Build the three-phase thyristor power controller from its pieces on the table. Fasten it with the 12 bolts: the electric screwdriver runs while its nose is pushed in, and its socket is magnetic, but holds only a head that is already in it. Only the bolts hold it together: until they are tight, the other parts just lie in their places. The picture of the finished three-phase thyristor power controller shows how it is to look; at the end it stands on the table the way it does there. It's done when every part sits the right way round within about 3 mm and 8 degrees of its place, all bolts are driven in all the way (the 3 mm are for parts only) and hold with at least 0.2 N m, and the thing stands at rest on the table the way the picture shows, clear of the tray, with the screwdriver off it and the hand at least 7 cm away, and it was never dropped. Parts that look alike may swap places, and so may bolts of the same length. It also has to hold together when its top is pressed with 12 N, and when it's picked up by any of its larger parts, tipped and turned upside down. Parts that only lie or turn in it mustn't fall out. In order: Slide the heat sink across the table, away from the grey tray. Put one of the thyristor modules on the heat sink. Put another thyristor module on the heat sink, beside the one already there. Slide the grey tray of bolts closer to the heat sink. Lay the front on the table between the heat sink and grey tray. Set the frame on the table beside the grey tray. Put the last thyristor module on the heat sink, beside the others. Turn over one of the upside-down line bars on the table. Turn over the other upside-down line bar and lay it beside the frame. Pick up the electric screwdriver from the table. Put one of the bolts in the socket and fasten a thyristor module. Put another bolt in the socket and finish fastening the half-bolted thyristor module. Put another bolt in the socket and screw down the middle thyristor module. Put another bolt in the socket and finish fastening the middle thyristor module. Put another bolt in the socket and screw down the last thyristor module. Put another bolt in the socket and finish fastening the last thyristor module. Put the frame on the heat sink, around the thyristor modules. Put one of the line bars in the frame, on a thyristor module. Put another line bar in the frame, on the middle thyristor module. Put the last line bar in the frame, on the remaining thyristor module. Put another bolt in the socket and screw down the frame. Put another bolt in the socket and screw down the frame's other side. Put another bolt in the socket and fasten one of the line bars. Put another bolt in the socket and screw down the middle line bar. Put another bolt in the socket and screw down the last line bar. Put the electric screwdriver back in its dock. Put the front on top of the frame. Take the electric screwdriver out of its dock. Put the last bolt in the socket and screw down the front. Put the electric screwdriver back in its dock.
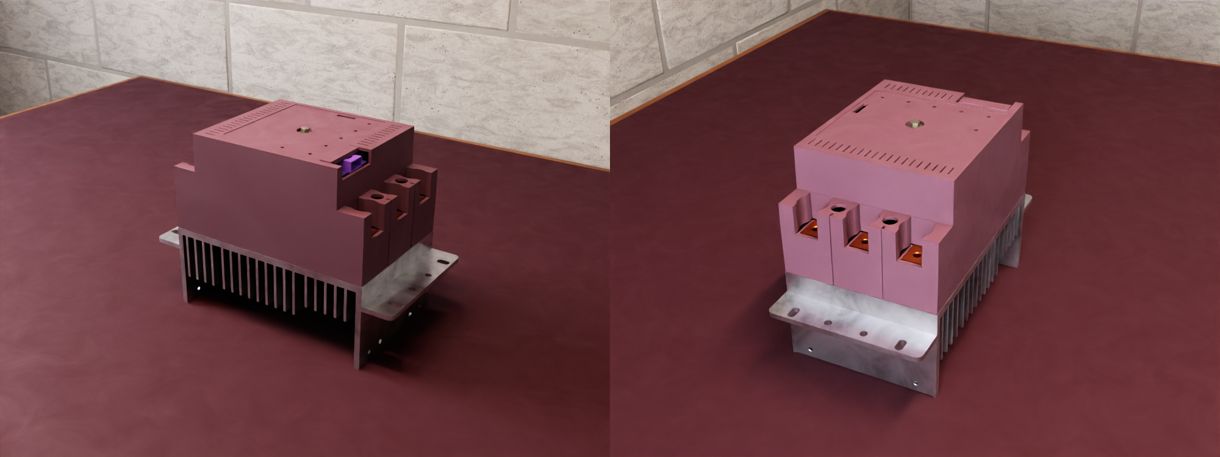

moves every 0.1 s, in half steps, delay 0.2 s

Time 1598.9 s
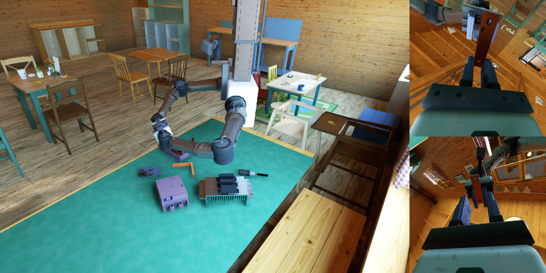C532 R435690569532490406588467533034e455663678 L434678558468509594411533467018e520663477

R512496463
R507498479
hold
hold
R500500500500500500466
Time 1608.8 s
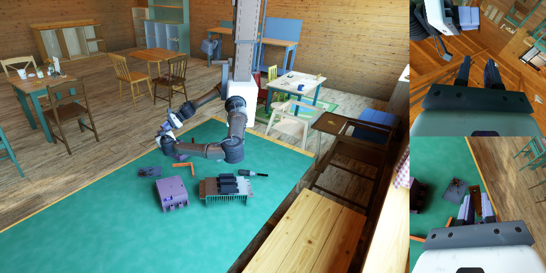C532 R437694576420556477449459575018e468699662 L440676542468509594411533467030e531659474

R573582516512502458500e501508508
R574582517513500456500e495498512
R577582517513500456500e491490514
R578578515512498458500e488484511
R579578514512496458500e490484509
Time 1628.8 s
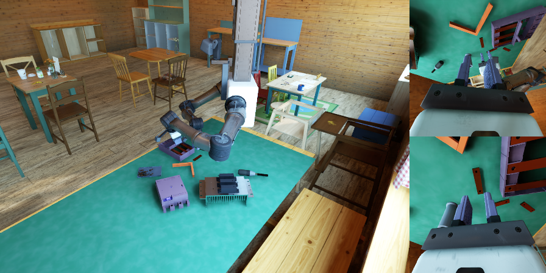C532 R487733586500600501425499566028e467697664 L460693542513595530460478589030e517659478

R499492502 L485524477472522515500
R500494500e493486499 L492512488485512508500
L498504496e500492500
hold
hold
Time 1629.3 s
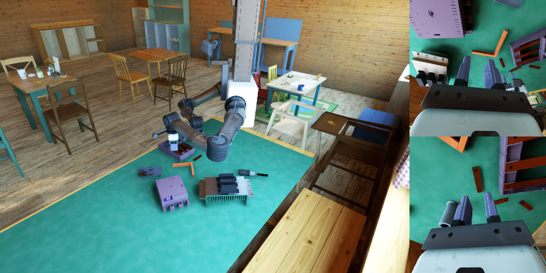C532 R487731586500600501425499566028e464693664 L455700535501600501485499599030e514660479

hold
B500500501
B500500506
B500500514
B500500522
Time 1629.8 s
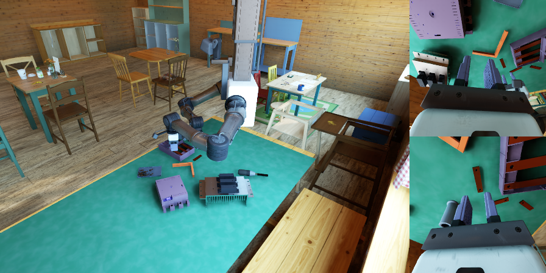C532 R487731586500600501425499566028e464692664 L456700535500600500485500599030e515659479

B500500529
B500500536
B500500544
B500500551
B500500557
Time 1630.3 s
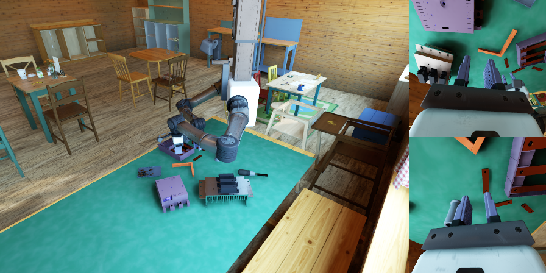C532 R491731580500600501419499559028e461692656 L464700527500600500477500597030e527659475

B500500562
B500500568
B500500573
B499500576
B499500580
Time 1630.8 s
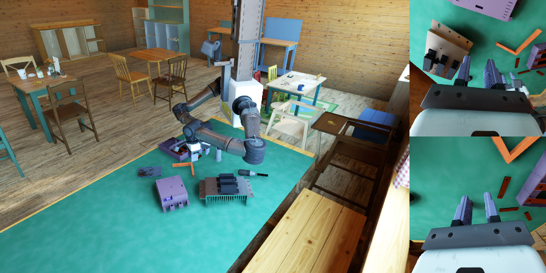C532 R502731567499600501409499541028e457692635 L487700509500600500456500590030e560659472

B500501582
B501500585
R498500499 B500500586
B500500587
B500500586
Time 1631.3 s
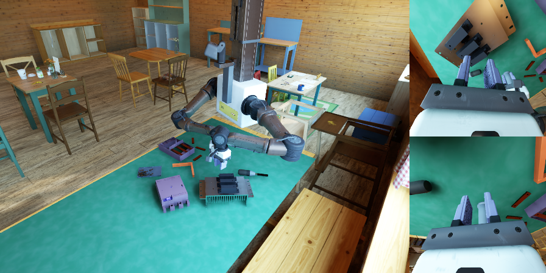C532 R521731553499600500401499513028e459692605 L524700493500600500432500574030e604659480

B500500586
B500500584
B500500582
B500500579
B500500575
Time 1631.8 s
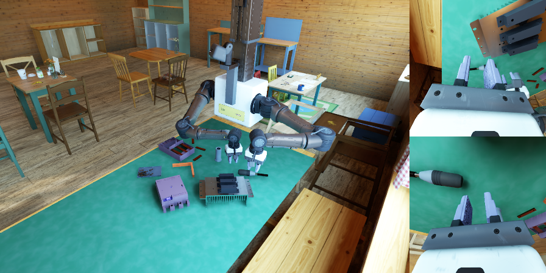C532 R545731545499600500402499481028e470692576 L566700489500600500413500549030e647659501

B500500571
B500500566
B500500561
B500500555
B500500548
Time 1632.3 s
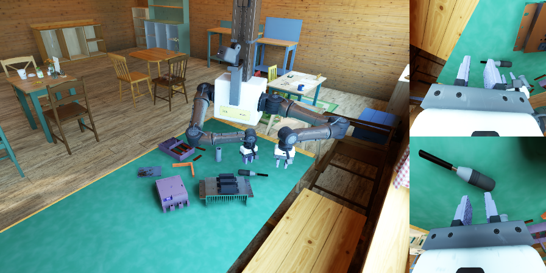C532 R567731545499600500410499456028e486692554 L602700496500600500403500524030e677659530

B500500541
B500500534
B500500527
B500500519
B500500512
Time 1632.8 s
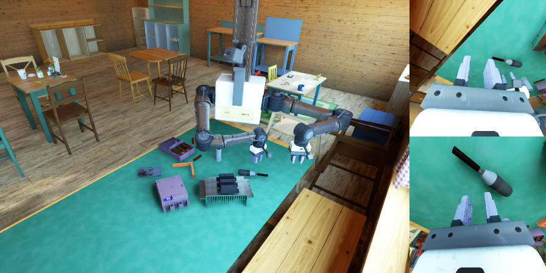C532 R580731548499600500419499441028e499692543 L624700506500600500400500507030e691659551

hold
hold
hold
hold
hold
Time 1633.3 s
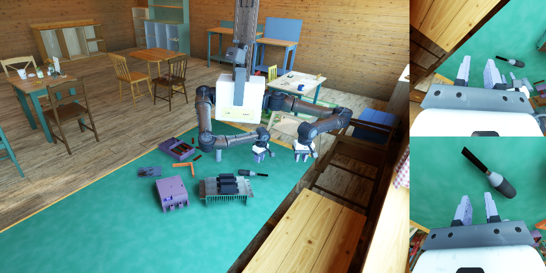C532 R583731549499600500422499438028e503692541 L628700509500600500400500503030e694659556

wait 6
R500502500 L500502500
R500506500 L500506500
R500508500 L500508500
R500506500 L500506500
hold
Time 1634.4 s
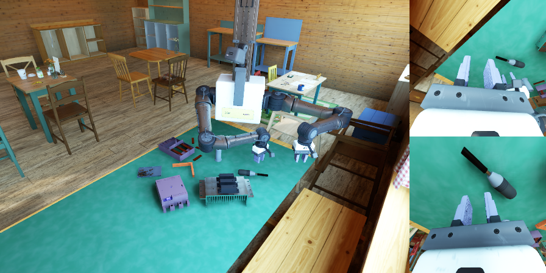C532 R583732549499600500422499438028e503692541 L628701509500600500400500503030e694659556

hold
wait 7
R497502497500494500532
R488508493500480500500
R476516488500466500500
R466522482500452500500
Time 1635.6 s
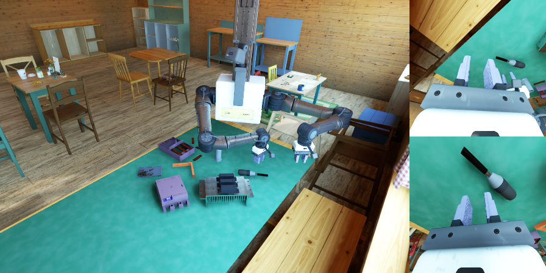C532 R583733548499600500424499435028e502692541 L628701509500600500400500503030e694660556

R460526480500442500500
R458526478500438500500
R463524482500444500500
R469518487501454498500
R478514492502468501500
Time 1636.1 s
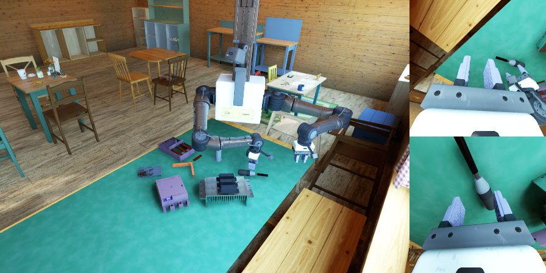C532 R574738544499600499457499410060e493689540 L628701509500600500400500503030e694660556

hold
R498502499500496500500
hold
hold
hold
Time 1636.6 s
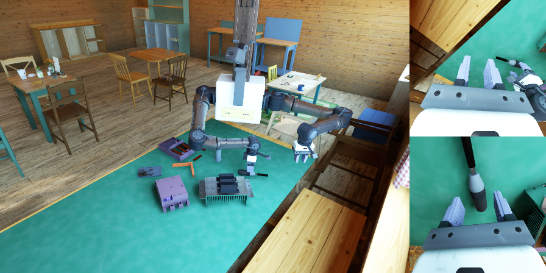C532 R570741542499600500480500402060e489688540 L628701509500600500400500503030e694660556

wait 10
R500508500
R499520502
R497534503
R497544503
R497546503
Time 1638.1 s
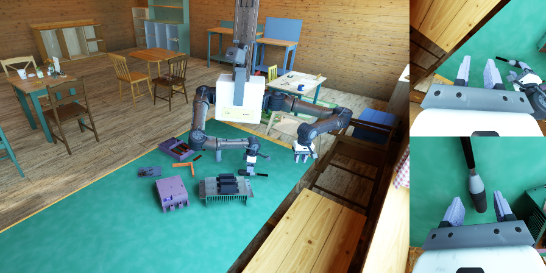C532 R570742542499600500480500402060e489689540 L628701508500600500400500503030e694660556

R500544503
R500534500
R500526500
R500516500
hold
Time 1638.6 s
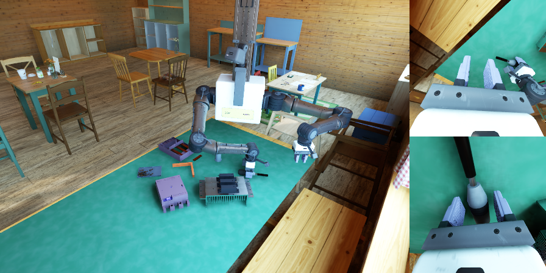C532 R569754543499600500480500402060e489694542 L628701509500600500400500503030e694660556

hold
R500498500500498500460
R500498500500500500460
R500500500500500500460
hold
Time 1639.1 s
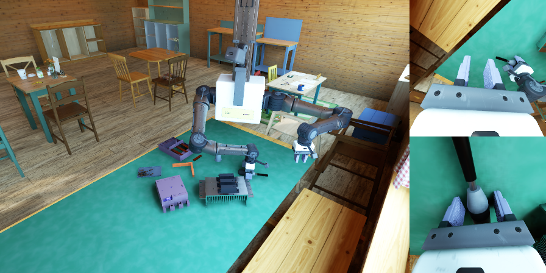C532 R569756543499600500480500402060e489695543 L628701509500600500400500503030e694660556

hold
R500500500500500500460
R500500500500500500460
R500500500500500500461
R500500503
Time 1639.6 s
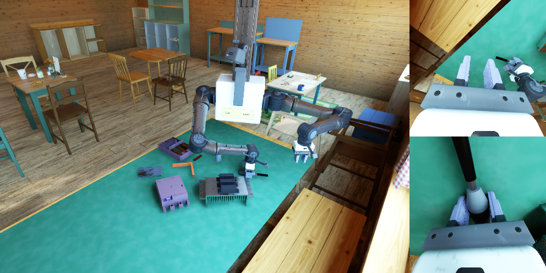C532 R569756543499600500480500402037e489695543 L628701508500600500400500503030e694660556

hold
R500498503
R502486501
R500470500
R501458496
R501452496
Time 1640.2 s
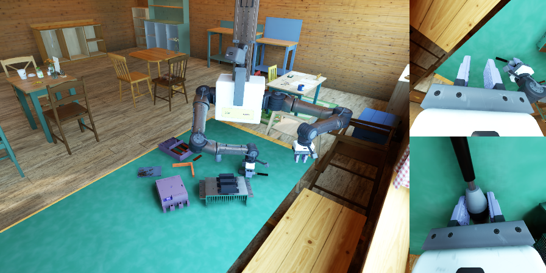C532 R569755543499600500480500402037e489695542 L628701509500600500400500503030e694660556

R501446498
R501444498
R500454500
R500466500
R499482502
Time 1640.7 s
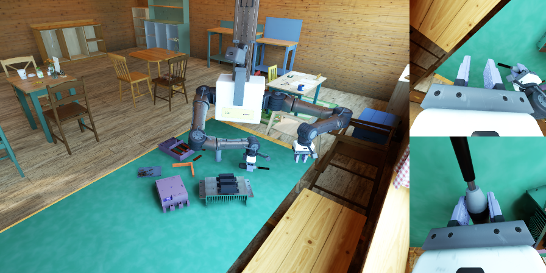C532 R569741542499600500480500402037e488688540 L628701509500600500400500503030e694660556

R500492500
hold
hold
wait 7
B498498497
B493488486
